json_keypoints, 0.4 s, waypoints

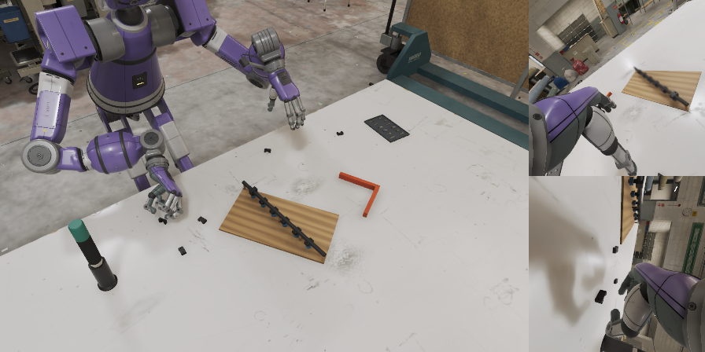R 508 -186 797, 41 -74 -53, 87 49 -1, 18, tips 17 23 106, 17 70 107, 6 44 74, -10 40 66. L 500 262 948, 0 0 -100, -100 0 0, 96, tips 15 12 123, 21 -106 124, 4 -106 125, -13 -107 122. Base. Camera 1214 -354 1596, -57 44 -69, 61 80 1
{"right": {"points": [459.1, -97.0, 860.0, 491.5, -195.5, 796.7, 525.1, -176.8, 796.4], "thumb": [16.7, 23.4, 105.9], "index": [16.9, 69.9, 107.1], "middle": [6.4, 43.8, 73.9], "ring": [-10.3, 39.8, 66.0]}, "left": {"points": [500.2, 261.4, 1068.2, 442.3, 261.6, 948.1, 558.3, 261.7, 948.2], "thumb": [15.0, 12.0, 123.1], "index": [21.1, -105.7, 124.2], "middle": [4.0, -106.2, 125.3], "ring": [-12.6, -106.9, 121.5]}, "base": [0.0, 0.0, 0.000]}

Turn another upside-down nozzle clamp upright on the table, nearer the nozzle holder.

{"right": {"points": [458.1, -95.5, 828.3, 489.5, -194.5, 765.1, 523.5, -175.9, 764.8], "thumb": [16.0, 22.9, 106.3], "index": [16.8, 69.9, 107.0], "middle": [6.5, 43.8, 74.1], "ring": [-10.3, 39.8, 66.1]}, "base": [0.1, 0.1, 0.000]}
